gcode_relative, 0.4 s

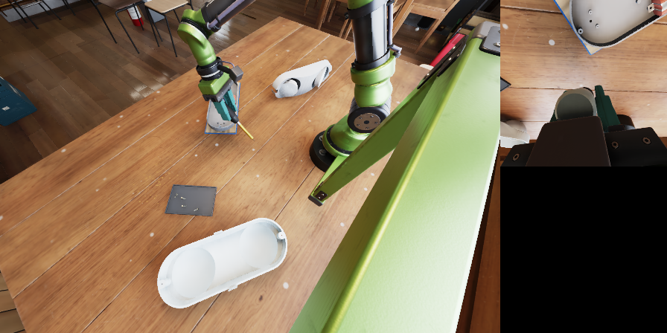R 338 179 134, -27 -7 -96, 27 -96 -1, 34. Camera 21 451 527, 30 -36 -88, -77 -64 0

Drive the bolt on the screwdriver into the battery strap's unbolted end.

G91 G1 X40.0 Y-53.6 Z25.4 A6.2 B-20.6 C5.5 S0.3
